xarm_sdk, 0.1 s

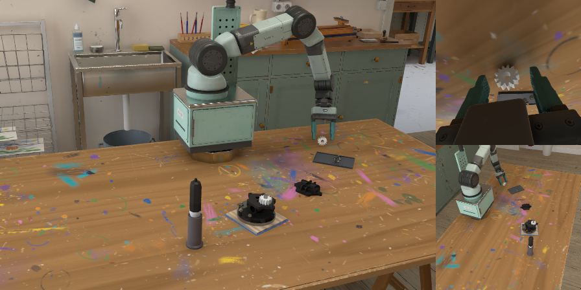R 40 466 32, 42 -17 -89, 38 92 0, 64. Camera 1626 -619 775, -86 34 -39, 35 94 4
arm.set_servo_cartesian([40.5, 465.9, 32.1, 179.9, 26.7, 157.6])
arm.set_gripper_position(576)

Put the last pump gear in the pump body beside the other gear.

arm.set_servo_cartesian([37.0, 466.1, 29.5, 179.9, 40.2, 158.1])
